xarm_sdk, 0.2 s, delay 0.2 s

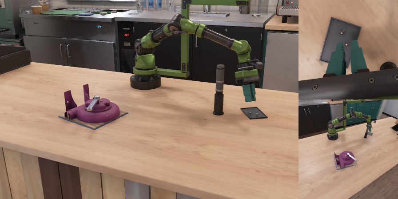R 193 596 71, 28 27 -92, 85 -51 11, 15. Camera 1647 826 614, -84 -41 -36, -43 90 -2
arm.set_servo_cartesian([193.4, 596.4, 70.7, 173.2, -21.9, 61.8])
arm.set_gripper_position(139)

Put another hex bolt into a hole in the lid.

arm.set_servo_cartesian([187.2, 597.2, 55.2, 172.6, -22.0, 64.3])
arm.set_gripper_position(144)
